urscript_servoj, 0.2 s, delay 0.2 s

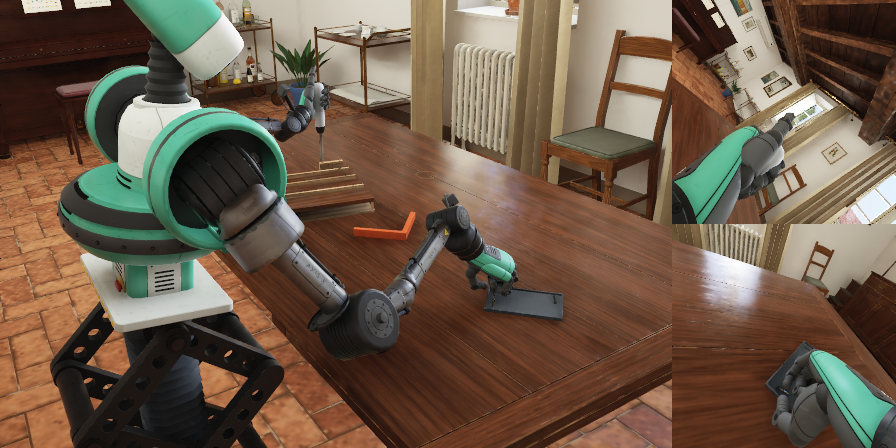R joints 36 23 -33 89 8 -74 68, 607 -169 10, 11 22 -97, 85 -52 -3, 3, tips 18 34 106, 18 60 108, 6 44 74, -10 40 66, -21 39 60. L joints 64 59 -67 54 115 37 60, 703 600 285, 95 -17 25, -15 -98 -10, 0, tips 69 -94 79, 21 -34 76, 5 -28 65, -11 -27 61, -26 -32 68. Torso joints 234. Base. Camera -230 -1033 706, 44 79 -41, 86 -50 -4
servoj([0.6260, 0.3973, -0.5767, 1.5514, 0.1315, -1.2861, 1.1861]) # right
rq_move(247) # right
set_thumb([0.018, 0.034, 0.106]) # right
set_index([0.018, 0.060, 0.108]) # right
set_middle([0.006, 0.044, 0.074]) # right
set_ring([-0.010, 0.040, 0.066]) # right
set_little([-0.021, 0.039, 0.060]) # right
servoj([1.1088, 1.0356, -1.1647, 0.9357, 2.0007, 0.6383, 1.0400]) # left
rq_move(255) # left
set_thumb([0.069, -0.094, 0.079]) # left
set_index([0.021, -0.034, 0.076]) # left
set_middle([0.005, -0.028, 0.065]) # left
set_ring([-0.011, -0.027, 0.061]) # left
set_little([-0.026, -0.032, 0.068]) # left
set_torso([0.234])
set_base([0.000, 0.000, 0.0000])

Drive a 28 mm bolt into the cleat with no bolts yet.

servoj([0.6280, 0.3955, -0.5776, 1.5490, 0.1307, -1.2867, 1.1860]) # right
rq_move(248) # right
set_thumb([0.018, 0.033, 0.106]) # right
servoj([1.1040, 1.0238, -1.1688, 0.9161, 1.9848, 0.6395, 1.0583]) # left
set_thumb([0.064, -0.095, 0.080]) # left
set_index([0.021, -0.035, 0.071]) # left
set_middle([0.005, -0.031, 0.059]) # left
set_ring([-0.011, -0.028, 0.057]) # left
set_little([-0.027, -0.033, 0.064]) # left
set_base([0.000, 0.000, 0.0001])
